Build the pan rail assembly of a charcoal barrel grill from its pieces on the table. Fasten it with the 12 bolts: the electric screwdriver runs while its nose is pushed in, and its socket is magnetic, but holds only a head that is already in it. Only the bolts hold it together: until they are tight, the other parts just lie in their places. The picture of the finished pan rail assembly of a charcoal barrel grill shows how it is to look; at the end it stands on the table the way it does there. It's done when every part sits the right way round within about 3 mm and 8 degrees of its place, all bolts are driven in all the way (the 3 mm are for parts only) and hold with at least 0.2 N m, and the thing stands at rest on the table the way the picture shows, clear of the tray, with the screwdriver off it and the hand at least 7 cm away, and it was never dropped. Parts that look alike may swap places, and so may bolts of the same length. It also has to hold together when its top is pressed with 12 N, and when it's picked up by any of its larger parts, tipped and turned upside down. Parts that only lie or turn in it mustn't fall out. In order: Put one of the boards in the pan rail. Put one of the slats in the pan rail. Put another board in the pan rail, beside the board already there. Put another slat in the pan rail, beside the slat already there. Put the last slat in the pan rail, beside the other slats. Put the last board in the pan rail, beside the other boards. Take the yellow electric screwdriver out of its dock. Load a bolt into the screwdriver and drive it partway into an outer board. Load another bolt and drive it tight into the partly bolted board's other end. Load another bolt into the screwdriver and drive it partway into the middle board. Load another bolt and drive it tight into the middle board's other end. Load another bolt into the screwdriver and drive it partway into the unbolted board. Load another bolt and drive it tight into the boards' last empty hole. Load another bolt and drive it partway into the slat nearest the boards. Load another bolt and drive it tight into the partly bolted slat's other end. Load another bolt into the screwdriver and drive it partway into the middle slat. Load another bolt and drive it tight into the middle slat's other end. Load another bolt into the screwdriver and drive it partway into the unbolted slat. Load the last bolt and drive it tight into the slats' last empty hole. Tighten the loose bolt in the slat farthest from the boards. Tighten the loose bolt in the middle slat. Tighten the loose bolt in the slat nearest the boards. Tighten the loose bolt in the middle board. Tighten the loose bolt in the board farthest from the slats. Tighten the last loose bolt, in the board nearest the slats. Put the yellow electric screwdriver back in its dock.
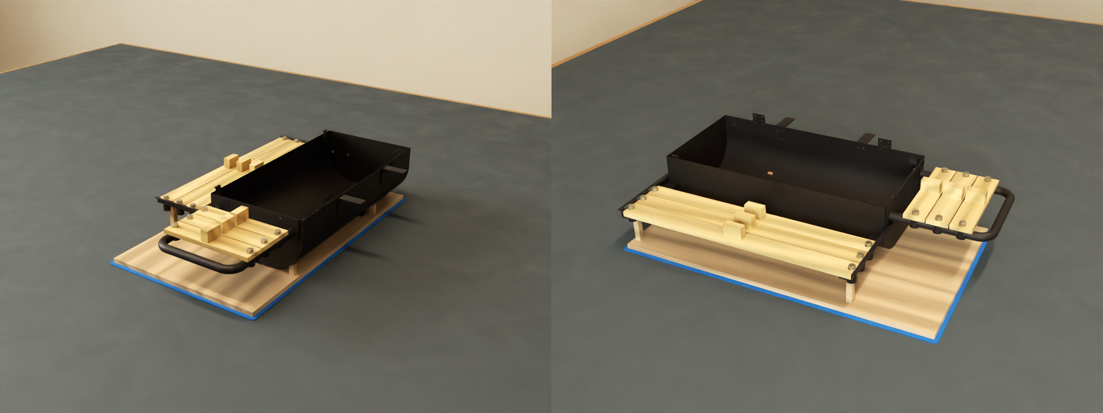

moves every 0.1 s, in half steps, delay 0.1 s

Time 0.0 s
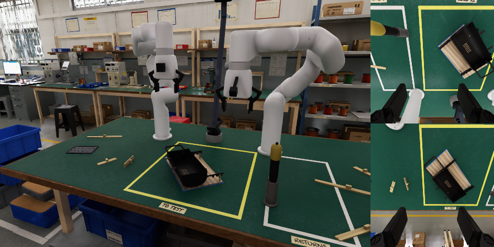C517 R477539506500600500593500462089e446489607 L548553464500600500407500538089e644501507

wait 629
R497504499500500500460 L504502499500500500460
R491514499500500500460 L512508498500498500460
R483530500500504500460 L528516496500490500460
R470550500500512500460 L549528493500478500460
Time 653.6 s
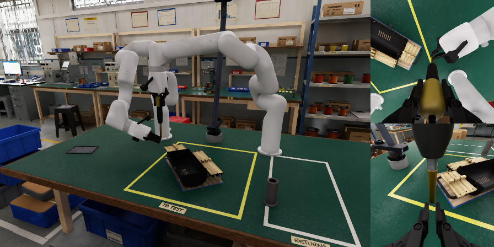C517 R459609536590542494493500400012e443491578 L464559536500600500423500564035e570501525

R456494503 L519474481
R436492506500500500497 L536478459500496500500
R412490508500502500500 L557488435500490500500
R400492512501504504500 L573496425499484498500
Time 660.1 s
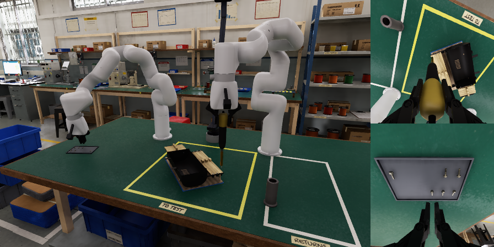C517 R346617558502597526400500507008e427499573 L534563461500600500400500503035e609487536

hold
hold
hold
hold
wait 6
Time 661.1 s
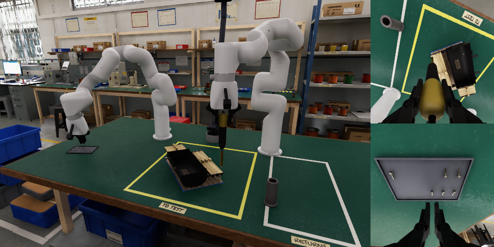C517 R346617558502597526400500507008e427499573 L534563461500600500400500503035e609487536

hold
hold
hold
hold
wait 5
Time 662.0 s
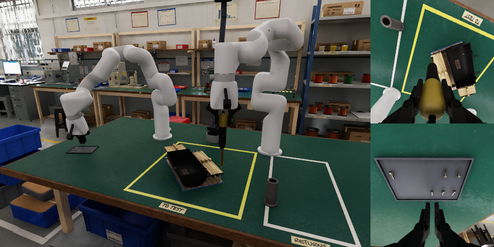C517 R346617558502597526400500507008e427499573 L534563461500600500400500503035e609487536

hold
hold
hold
hold
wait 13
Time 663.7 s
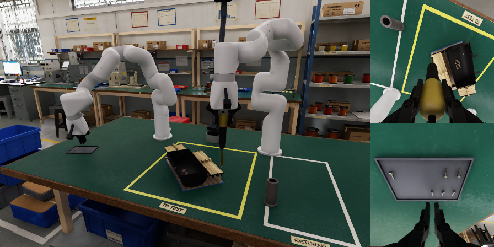C517 R346617558502597526400500507008e427499573 L534563461500600500400500503035e609487536

hold
hold
hold
hold
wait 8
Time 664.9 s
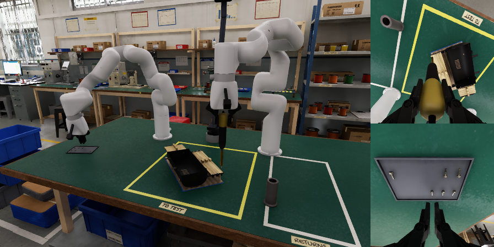C517 R346617558502597526400500507008e427499573 L534563461500600500400500503035e609487536

hold
hold
hold
hold
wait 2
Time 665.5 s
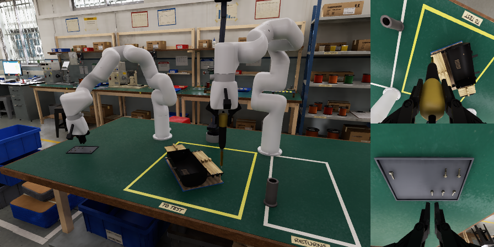C517 R346617558502597526400500507008e427499573 L534563461500600500400500503035e609487536

hold
hold
hold
hold
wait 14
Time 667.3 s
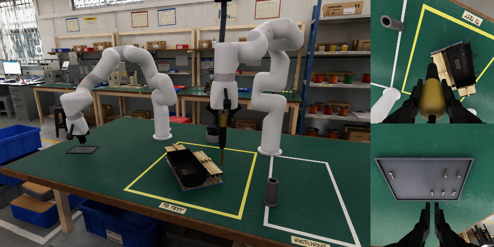C517 R346617558502597526400500507008e427499573 L534563461500600500400500503035e609487536

hold
hold
hold
hold
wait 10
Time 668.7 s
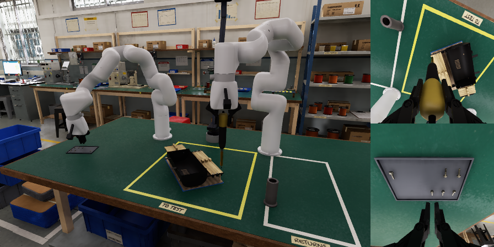C517 R346617558502597526400500507008e427499573 L534563461500600500400500503035e609487536

R500504500 L500502500
R500512500500496500500 L500508500
R500522500 L500516500
R500526500500494500500 L500518500
R500522500500494500500 L500516500
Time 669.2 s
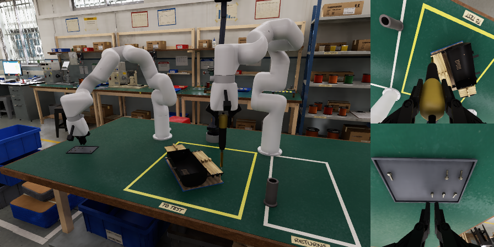C517 R346620558502597526400500506008e426500572 L534565461500600500400500503035e609487536

R501516502 L500512500
R500508500500498500500
hold
hold
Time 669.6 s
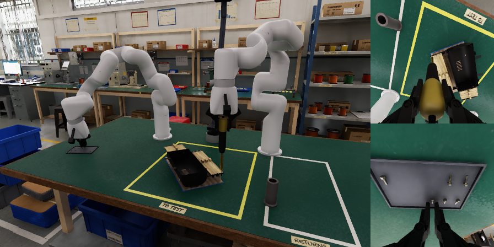C517 R346623558501597526400500503008e425501571 L534568461500600500400500503035e609487535

R500500500 L500498500
hold
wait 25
L499502498
L499506498
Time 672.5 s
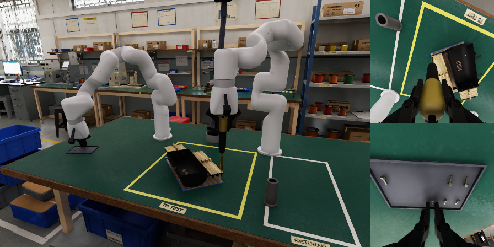C517 R346623558501597526400500503008e425501571 L534568461500600500400500503035e609487535

L500508500
L501506502
hold
L501506502
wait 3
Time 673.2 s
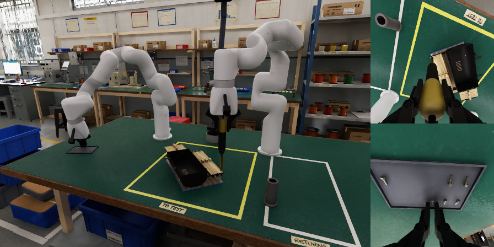C517 R346623558501597526400500503008e425501571 L534568461500600500400500503035e608487535

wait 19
L501500502
L500494500
L498494501501500497500
hold
L498496501
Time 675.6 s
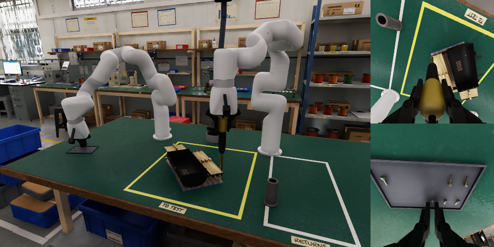C517 R346623558501597526400500503008e425501571 L533567461501600500400501503035e608487535

hold
hold
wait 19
L500500500
L500502500
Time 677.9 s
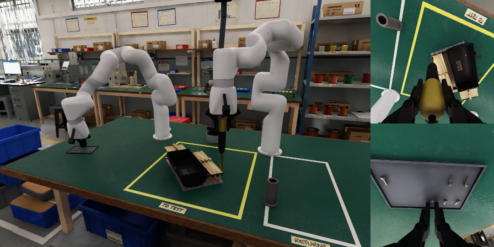C517 R346623558501597526400500503008e425501571 L534568461501600500400501503035e608487535

L500506500
L500506500
L500504500
hold
